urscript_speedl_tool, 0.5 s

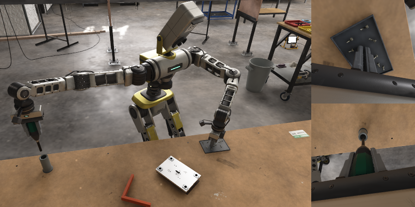R -512 682 756, 0 100 -1, -95 0 -30, 35. L 335 909 934, -6 100 4, 47 -1 88, 4. Base. Camera 925, 1 57 82, 100 -2 0

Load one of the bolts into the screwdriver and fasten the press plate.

speedl(in_tool([0.000, 0.000, 0.000, 0.00, 0.00, 0.00]), a=5) # right
rq_move(197) # right
speedl(in_tool([0.000, -0.001, 0.004, 0.00, 0.00, 0.00]), a=5) # left
rq_move(255) # left
set_base([0.000, 0.000, 0.000])
